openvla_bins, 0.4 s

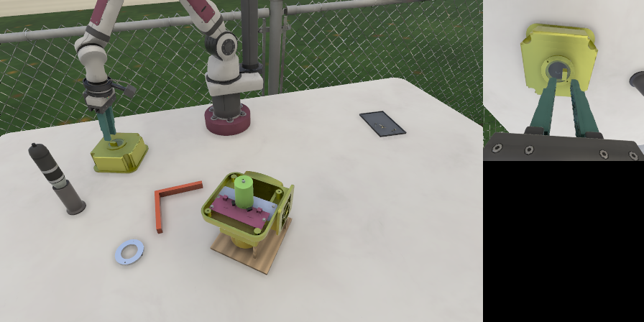R -396 -82 814, -13 74 66, -10 65 -75, 22. Camera 561, -4 -76 -65

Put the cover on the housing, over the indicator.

128 140 138 129 126 128 70
